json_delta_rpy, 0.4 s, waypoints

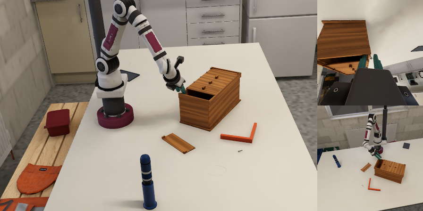R 315 -33 156, 19 61 -77, -83 52 20, 20. Camera 363 -1603 975, -8 87 -49, 100 5 -8

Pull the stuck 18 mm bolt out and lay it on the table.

{"arm": {"position": {"x": 0.4, "y": 1.2, "z": -0.2}, "rotation": {"roll": 1.8, "pitch": 3.6, "yaw": 0.0}}}
